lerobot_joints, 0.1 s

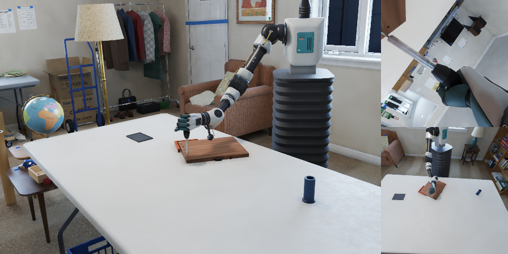R joints 19 31 40 -100 -35 49, 511 -649 174, 3 -100 -1, 100 3 4, 0, tips 34 65 103, 20 38 68, 6 37 68, -10 34 62, -23 34 56. Torso joints 420. Base. Camera 2206 -254 692, -94 -17 -29, -17 98 -4
{"j1.pos": 19.1, "j2.pos": 31.3, "j3.pos": 40.1, "j4.pos": -99.6, "j5.pos": -35.4, "j6.pos": 49.5, "grip.pos": 0, "thumb_x.pos": 34.2, "thumb_y.pos": 64.9, "thumb_z.pos": 102.8, "index_x.pos": 19.8, "index_y.pos": 37.9, "index_z.pos": 67.9, "middle_x.pos": 5.8, "middle_y.pos": 37.0, "middle_z.pos": 67.6, "ring_x.pos": -9.5, "ring_y.pos": 33.9, "ring_z.pos": 61.6, "little_x.pos": -22.7, "little_y.pos": 34.2, "little_z.pos": 56.5, "t1.pos": 420.3, "forward.pos": 0.0, "left.pos": 0.0, "turn_left.pos": 0.0}

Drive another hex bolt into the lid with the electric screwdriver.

{"j1.pos": 19.6, "j2.pos": 31.2, "j3.pos": 39.3, "j4.pos": -100.3, "j5.pos": -35.3, "j6.pos": 50.3, "grip.pos": 0, "thumb_x.pos": 33.7, "thumb_y.pos": 66.4, "thumb_z.pos": 101.2, "index_x.pos": 21.4, "index_y.pos": 46.3, "index_z.pos": 56.9, "middle_x.pos": 6.0, "middle_y.pos": 45.5, "middle_z.pos": 56.6, "ring_x.pos": -9.5, "ring_y.pos": 42.8, "ring_z.pos": 51.5, "little_x.pos": -23.1, "little_y.pos": 43.2, "little_z.pos": 51.8, "t1.pos": 420.3, "forward.pos": 0.0, "left.pos": 0.1, "turn_left.pos": 0.0}
